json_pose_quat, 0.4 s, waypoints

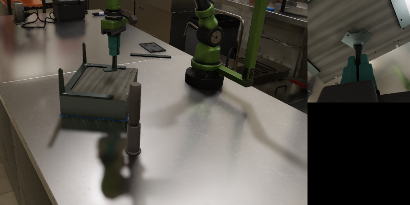R 429 -25 187, -2 1 -100, -83 -55 1, 8. Camera 977 1098 604, -49 -75 -44, -85 52 5
{"arm": {"position": [0.429, -0.025, 0.187], "rotation": [0.002, -0.880, 0.474, 0.012], "gripper": 0.008}}

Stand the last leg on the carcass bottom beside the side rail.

{"arm": {"position": [0.387, -0.046, 0.184], "rotation": [-0.002, -0.962, 0.272, 0.008], "gripper": 0.000}}
